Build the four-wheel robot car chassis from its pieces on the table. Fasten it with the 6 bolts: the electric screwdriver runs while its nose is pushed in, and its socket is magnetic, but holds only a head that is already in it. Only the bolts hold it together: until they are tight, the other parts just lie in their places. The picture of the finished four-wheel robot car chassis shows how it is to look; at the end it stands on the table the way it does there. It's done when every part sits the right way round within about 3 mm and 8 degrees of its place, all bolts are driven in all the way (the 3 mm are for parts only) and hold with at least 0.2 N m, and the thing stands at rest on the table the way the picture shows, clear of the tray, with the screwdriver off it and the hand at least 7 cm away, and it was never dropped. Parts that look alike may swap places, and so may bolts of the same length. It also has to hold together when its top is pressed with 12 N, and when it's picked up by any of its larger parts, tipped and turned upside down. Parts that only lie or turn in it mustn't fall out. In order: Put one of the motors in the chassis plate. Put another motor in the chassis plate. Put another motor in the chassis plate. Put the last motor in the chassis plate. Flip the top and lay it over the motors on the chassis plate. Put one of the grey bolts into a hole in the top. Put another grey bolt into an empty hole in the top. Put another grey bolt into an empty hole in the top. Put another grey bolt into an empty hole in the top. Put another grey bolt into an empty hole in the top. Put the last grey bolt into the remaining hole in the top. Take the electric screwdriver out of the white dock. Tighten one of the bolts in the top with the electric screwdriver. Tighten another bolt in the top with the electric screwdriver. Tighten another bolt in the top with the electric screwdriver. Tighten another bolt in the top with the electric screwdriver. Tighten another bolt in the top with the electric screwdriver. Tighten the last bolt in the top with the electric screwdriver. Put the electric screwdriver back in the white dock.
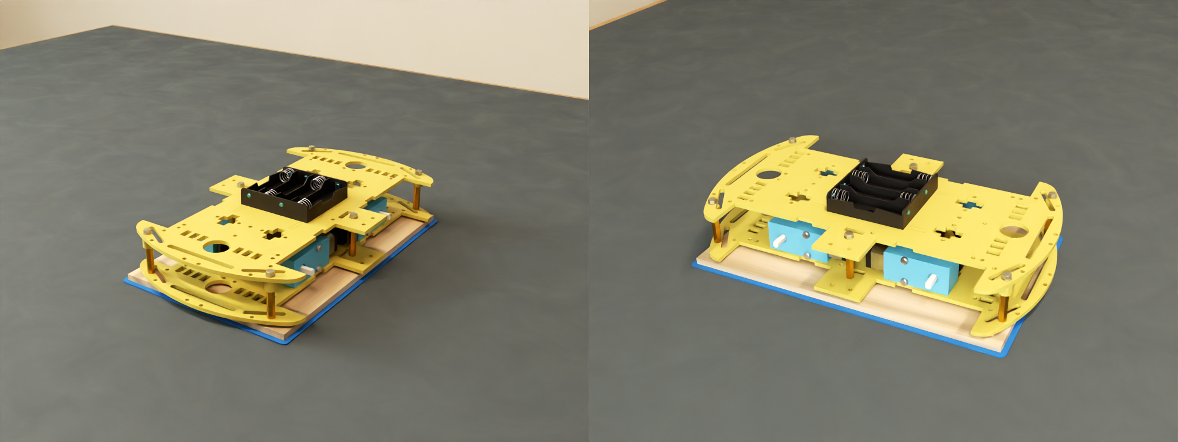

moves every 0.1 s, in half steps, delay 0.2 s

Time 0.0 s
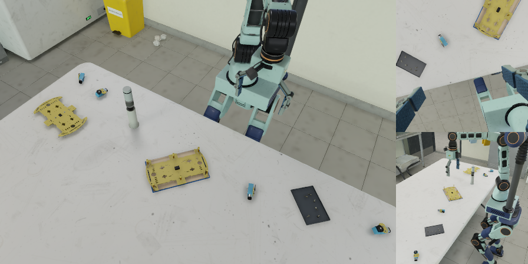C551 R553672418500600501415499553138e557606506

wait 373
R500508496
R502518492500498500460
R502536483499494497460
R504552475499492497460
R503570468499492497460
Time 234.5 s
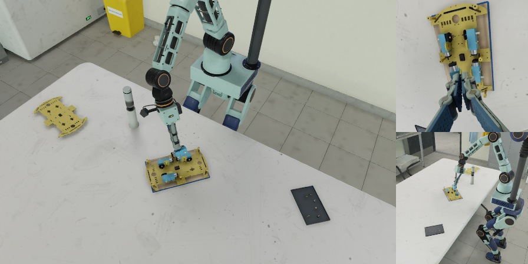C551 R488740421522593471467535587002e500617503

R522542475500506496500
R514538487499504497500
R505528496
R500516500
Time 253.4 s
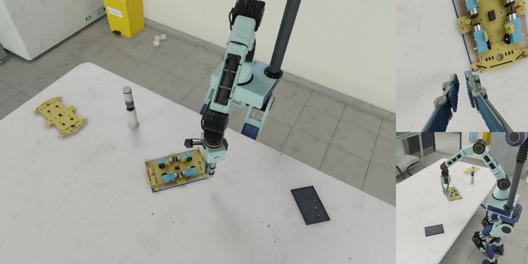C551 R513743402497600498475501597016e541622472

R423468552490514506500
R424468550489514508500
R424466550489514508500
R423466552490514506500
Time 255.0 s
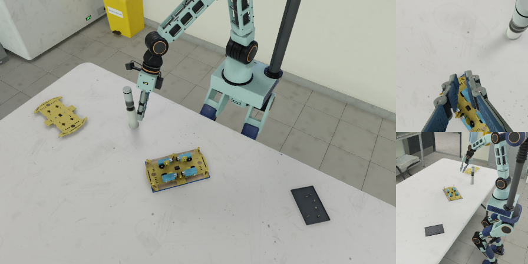C551 R446714447474591469513535593016e533609507

R422470549485514503500
R421480551485514503500
R426494551486512504500
R426514549486512504500
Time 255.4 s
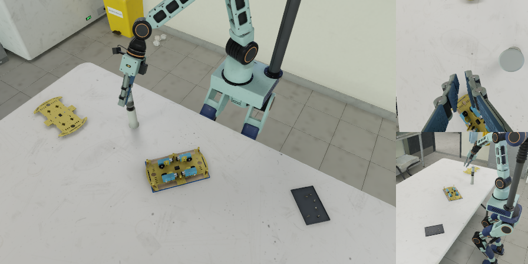C551 R429707458468587462521546586016e527610509

R426528549485512503500
R427540548486510501500
R431546545487510502500
R430550547486512504500
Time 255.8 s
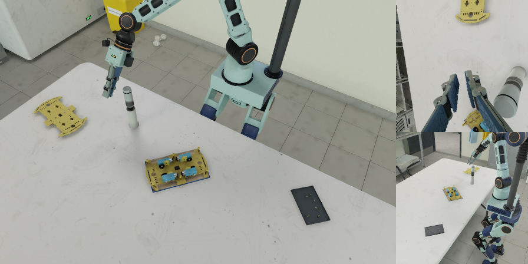C551 R413711469463582456527555579016e515614510

R430550547485512503500
R430548547486510501500
R428550546486510501500
R429550544485510503500
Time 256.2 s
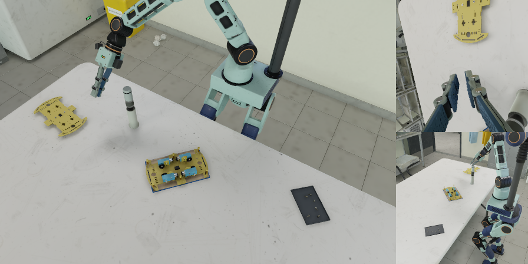C551 R397722479459576450533563570016e499623514

R430550547485510503500
R432550548484510501500
R430550547484510501500
R434550544486508501500
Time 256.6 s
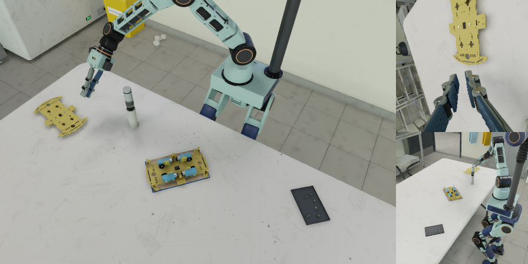C551 R382733490454570445537571560016e485636521

R440550541486508501500
R451544533488508501500
R462540525493506501500
R476530515495504502500
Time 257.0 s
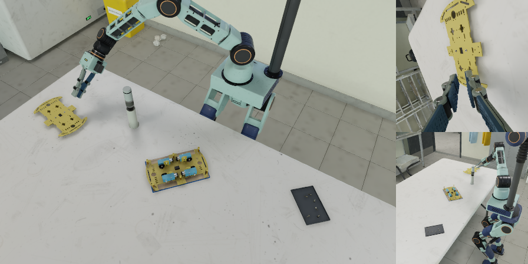C551 R368744500451564441540577550016e474651529

R489520503
R496510500
hold
hold
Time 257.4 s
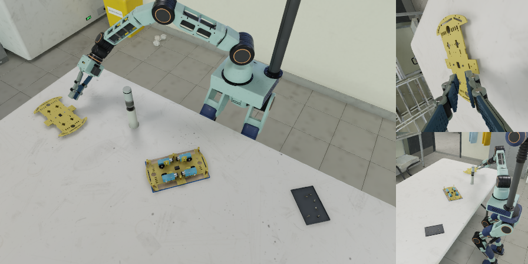C551 R363750502450562440541579546016e471657531

R502500501
hold
hold
hold
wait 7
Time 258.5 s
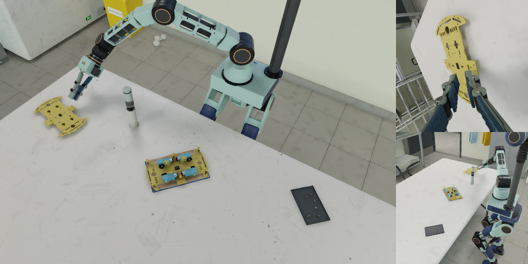C551 R363750502449562440541579546016e471657531

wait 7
R500502500497500501500
R500508500493500505500
R502518501487500511500
R502528501479500518500
R503536504472500524500e485558553
R502540505471500525500
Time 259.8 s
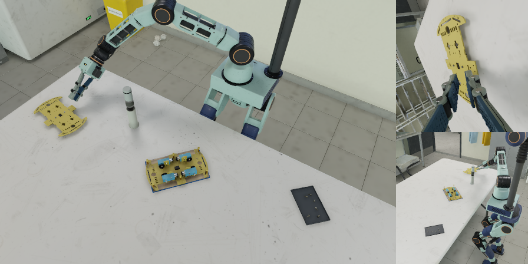C551 R364752502446554436536584541016e470661537

R503536504474500523500
R501528503483500516500
R498522499492500507500
R495514493
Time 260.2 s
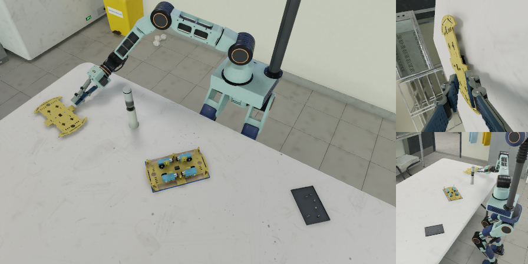C551 R364760503439531427521595523016e467676546

R492508489
R489502487
R489500487
R490498488
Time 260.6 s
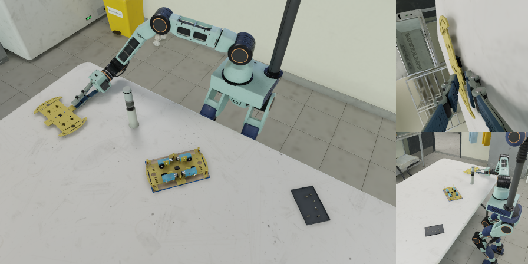C551 R363763502438528427519596521016e466679545

R491494491499500502503
R493490492
R495486493500500500490
R497482494
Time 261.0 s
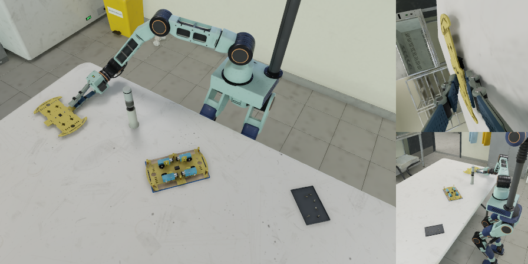C551 R360762500438528427518596521018e466680544

R497484496500500500494
R497486496
R497490496500500500497
R496494498
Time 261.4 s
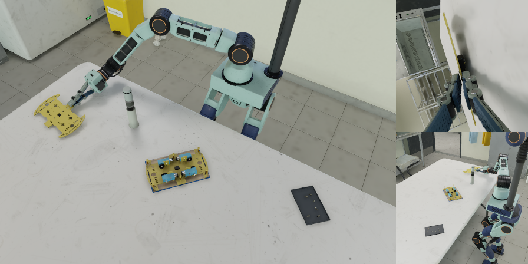C551 R360759498438528427519596521003e466677543

hold
hold
hold
hold
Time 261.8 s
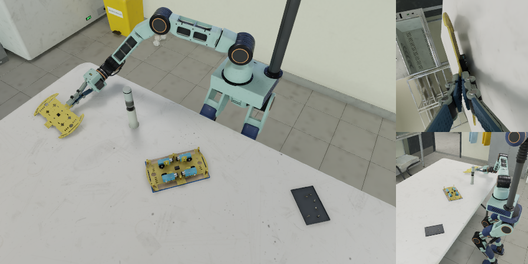C551 R359758498438528427519596521002e466677543

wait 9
R500498500
R500492500
R501484498
R506470497500500496500
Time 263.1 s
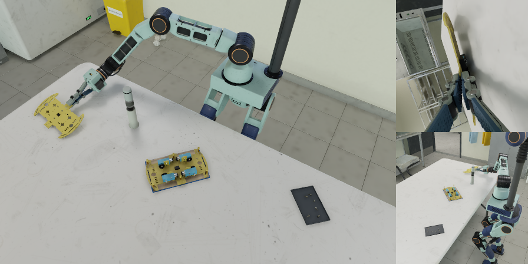C551 R359757498438528427519596521002e466676543

R512454495498500490500
R522436489498500483500
R532426483498500474500
R542416477497502467500
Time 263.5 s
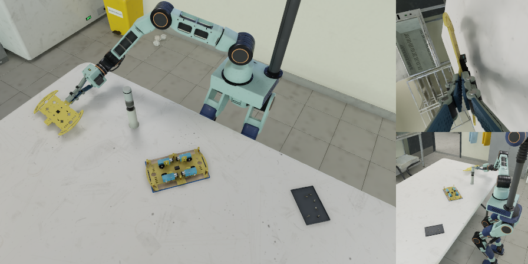C551 R362748497440532427526594520002e469666542

R547416475497502462500
R548416473498504461500
R552416471499504459500
R553416469499506459500
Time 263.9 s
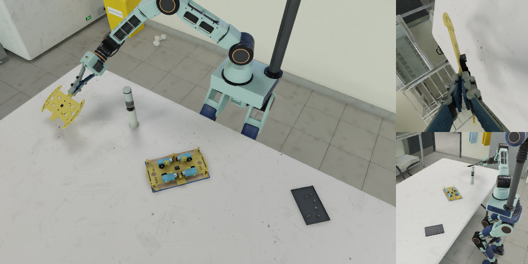C551 R372730492449546427551584518002e478645534

R552420471499508459500
R553420472501510460500
R556418471501512460500
R559422470500512462500
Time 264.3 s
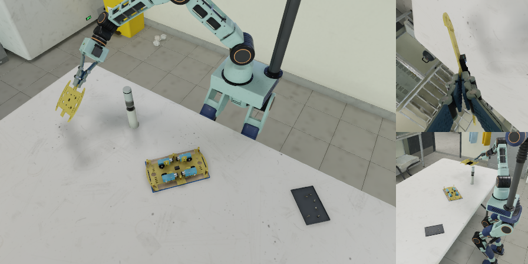C551 R384712485461561431576564514002e490630525

R559424470500514462500
R560424468502516462500
R562424467501516464500
R563426466498518465500
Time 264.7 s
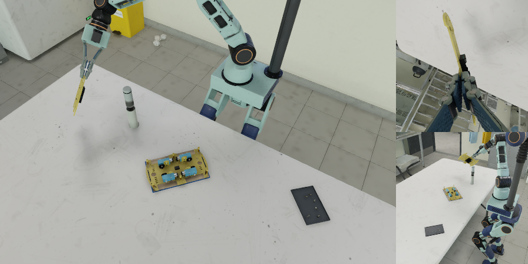C551 R397695479473571435592540505002e501621518

R566428465496520464500
R567432463496520464500
R570436462494522465500
R572446461491522466500
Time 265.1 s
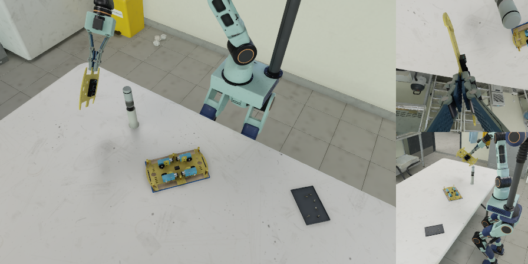C551 R410681472482575437598517492002e509617516

R575460461487522464500
R576482459484524462500
R580504456480524460500
R581526457479522457500
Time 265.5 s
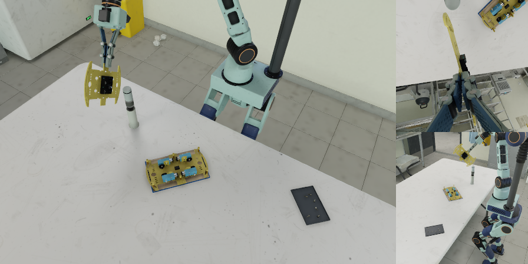C551 R428671462491574433595485472002e521611515

R580540456476520456500
R579548458474518455500
R574552462472514454500
R571554463473512452500
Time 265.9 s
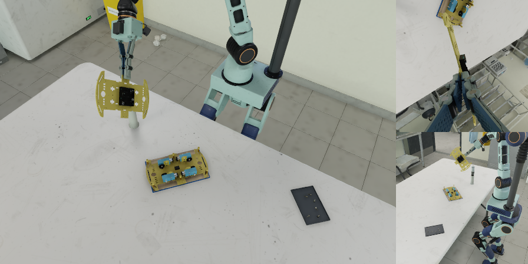C551 R444677454500564423581455463002e527609516

R569556464473510452500
R571560463474506450500
R562562467476502451500
R562566469476500451500
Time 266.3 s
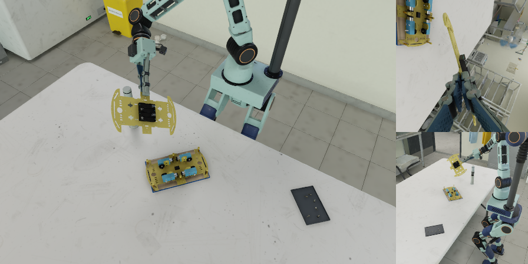C551 R461691444514541410551419471002e522611515

R556572471479498455500
R547578475482498461500
R537582481486498470500
R529592488492496477500
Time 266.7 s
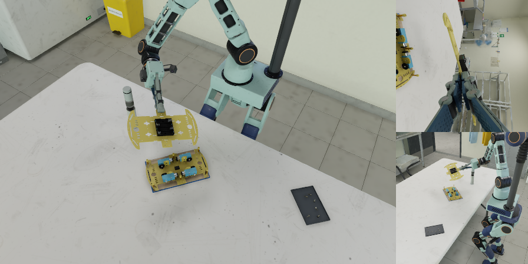C551 R472704438524521405524404485002e510617510

R520596492495496484500
R513602493497498489500
R510600494496498491500
R511594497497498492500
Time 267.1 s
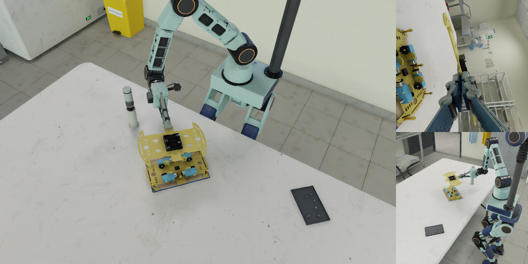C551 R478728435528509404508401492002e486637503

R509588496499498493500
R508576497499500493500
R505564498
R503544499501500498500
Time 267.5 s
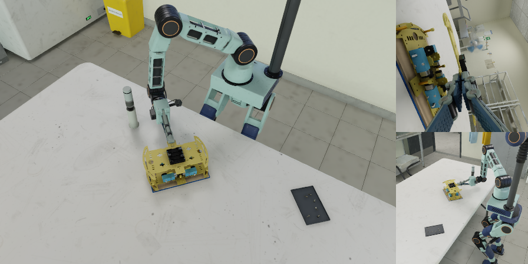C551 R480747434530505405501400495002e474656501

R501530498
R500520500500500500500
R500514500
R499508502
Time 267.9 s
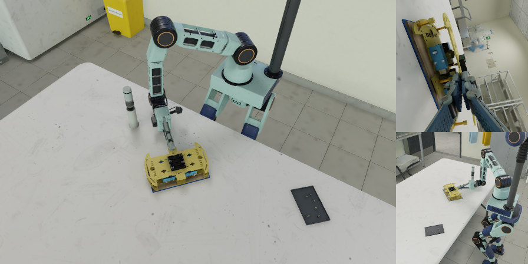C551 R480755434530505405501400495002e471664500

hold
R500502500
R500502500
hold
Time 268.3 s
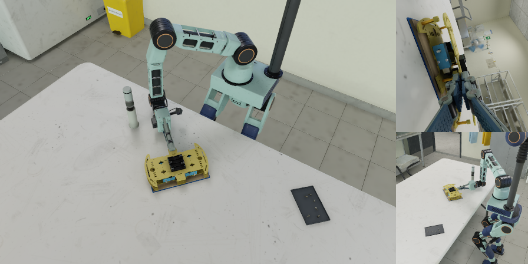C551 R480756434530505405501400495002e471665500

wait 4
R500500500500500500503
hold
R500500500500500500506
hold
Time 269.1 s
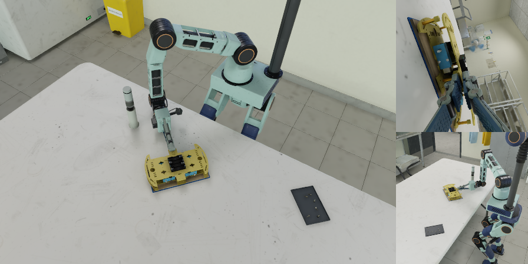C551 R480756434530505405501400495008e471665500

hold
hold
R500500500500500500505
hold
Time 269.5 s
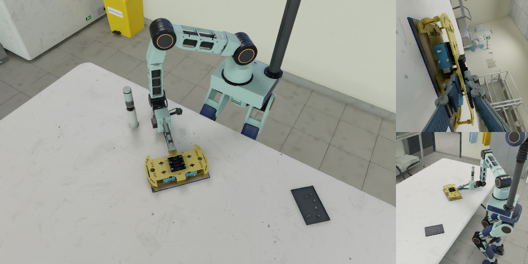C551 R480756434530505405501400495012e471665500

hold
hold
R500500500500500500503
hold
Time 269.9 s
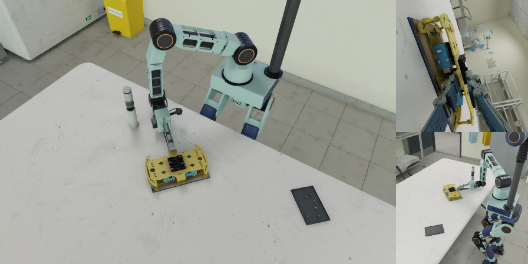C551 R480756434530505405501400495017e471665500

hold
hold
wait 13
R498500504
R498498508e502498496
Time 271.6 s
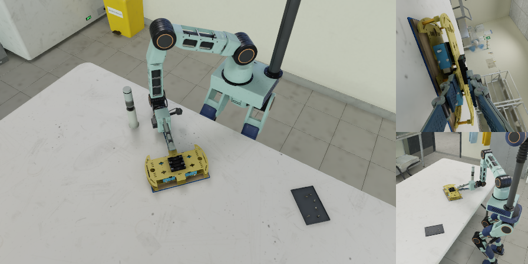C551 R480756434530505405501400495020e471665500

R497498514
R494494520
R490486527
R490478527501500503540
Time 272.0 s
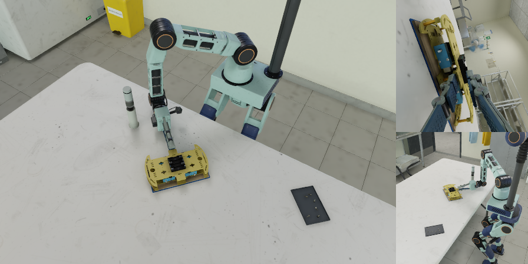C551 R479756437530505405501400495020e471665500

R493470521503500506540
R497466514507498513540
R500472500512496524536
R504478488516494533500
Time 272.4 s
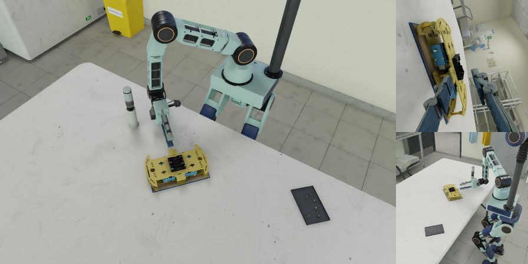C551 R478750442529508405504400493048e472659503

R506484480521492541500
R506490476523488546500
R509492475523486546500
R509492475524484544500
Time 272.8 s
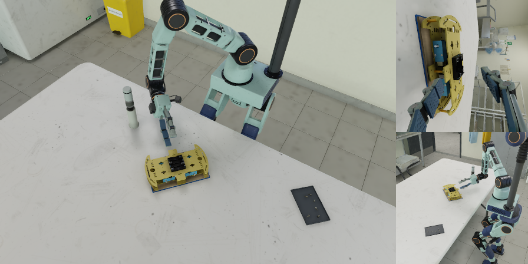C551 R479746438529532410536409479076e486639498

R509492475525482543500
R507492474527478544500
R509492475526476541500
R509492475526474541500
